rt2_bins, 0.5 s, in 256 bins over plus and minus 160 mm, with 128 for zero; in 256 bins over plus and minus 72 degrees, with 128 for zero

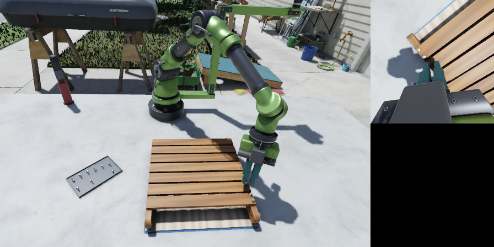R 484 239 87, 24 -11 -96, -45 -89 -1, 11. Camera 838 10 551, -80 8 -60, 7 100 5

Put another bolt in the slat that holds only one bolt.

0 127 56 137 141 152 91 225
